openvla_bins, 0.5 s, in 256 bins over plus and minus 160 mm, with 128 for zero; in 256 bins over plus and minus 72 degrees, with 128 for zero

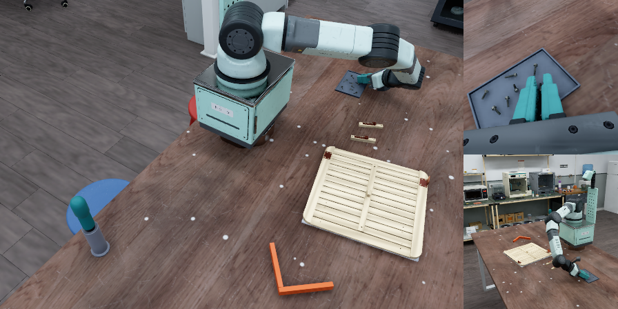R 504 -293 1478, -43 -16 89, 85 -38 35, 10. Camera 903, 0 -68 -73

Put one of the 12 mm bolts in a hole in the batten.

128 127 127 128 128 128 19
